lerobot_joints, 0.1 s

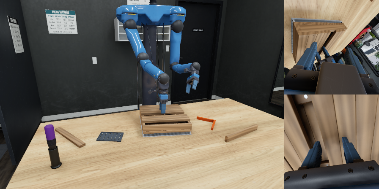R joints -18 38 39 0 -77 -68, 609 -48 864, 0 0 -100, -100 7 0, 51. L joints 13 -8 110 34 -69 81, 517 194 975, 62 -40 -67, 78 24 58, 70. Torso joints 791. Base. Camera 1664 -348 1317, -94 14 -30, 15 99 -1
{"right_j1.pos": -17.7, "right_j2.pos": 38.3, "right_j3.pos": 39.0, "right_j4.pos": -0.2, "right_j5.pos": -77.2, "right_j6.pos": -68.2, "right_grip.pos": 54, "left_j1.pos": 12.6, "left_j2.pos": -7.6, "left_j3.pos": 110.4, "left_j4.pos": 34.0, "left_j5.pos": -69.2, "left_j6.pos": 80.7, "left_grip.pos": 74, "t1.pos": 791.0, "forward.pos": 0.0, "left.pos": 0.0, "turn_left.pos": 0.0}

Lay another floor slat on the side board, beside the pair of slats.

{"right_j1.pos": -17.7, "right_j2.pos": 38.2, "right_j3.pos": 39.2, "right_j4.pos": -0.2, "right_j5.pos": -77.3, "right_j6.pos": -68.2, "right_grip.pos": 55, "left_j1.pos": 12.6, "left_j2.pos": -7.6, "left_j3.pos": 110.4, "left_j4.pos": 34.0, "left_j5.pos": -69.2, "left_j6.pos": 80.7, "left_grip.pos": 74, "t1.pos": 791.0, "forward.pos": 0.0, "left.pos": -0.1, "turn_left.pos": 0.0}
